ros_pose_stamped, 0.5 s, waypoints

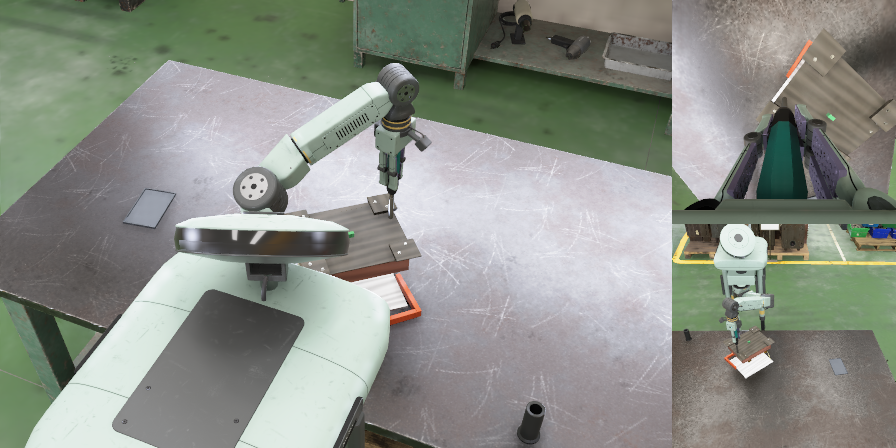R 760 3 318, 1 0 -100, -97 25 -1, 27. Base. Camera -529 -409 1448, 67 29 -69, 39 -92 -1
pose: {position: {x: 0.7598, y: 0.0025, z: 0.3181}, orientation: {x: -0.612, y: 0.791, z: -0.001, w: 0.003}}
gripper: {position: 0.0267}
base: {forward: 0.0000, left: 0.0000, turn_left: 0.000}

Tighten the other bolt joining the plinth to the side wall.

pose: {position: {x: 0.7598, y: 0.0025, z: 0.3261}, orientation: {x: -0.612, y: 0.791, z: -0.002, w: 0.006}}
gripper: {position: 0.0001}
base: {forward: -0.0003, left: -0.0002, turn_left: 0.000}
